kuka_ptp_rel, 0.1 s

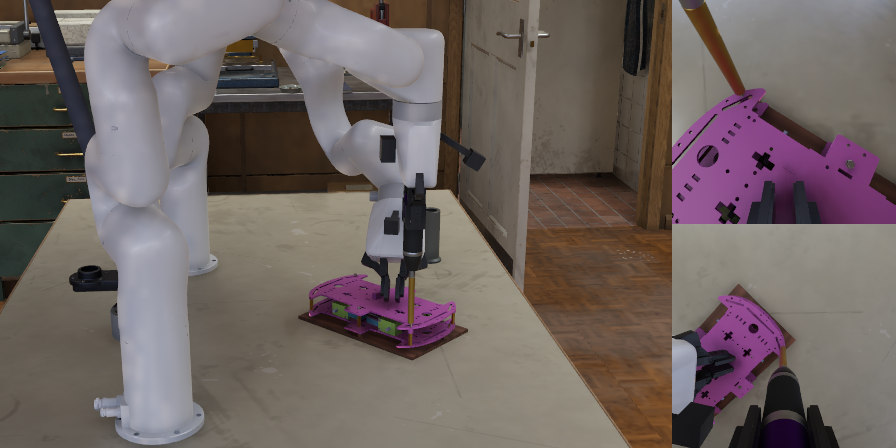R joints 21 -6 5 120 0 67 28, 453 -132 248, -1 0 -100, -3 -100 0, 31. L joints 27 18 8 126 56 37 -116, 437 -22 78, -13 -55 -82, -97 24 0, 12. Camera 208 -1636 709, 8 95 -30, 100 -8 0

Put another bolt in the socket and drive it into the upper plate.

R: PTP_REL {A1 -0.01, A2 -0.04, A3 -0.01, A4 0.37, A5 0.01, A6 -0.33, A7 -0.03}
R: GRIP(19.1)
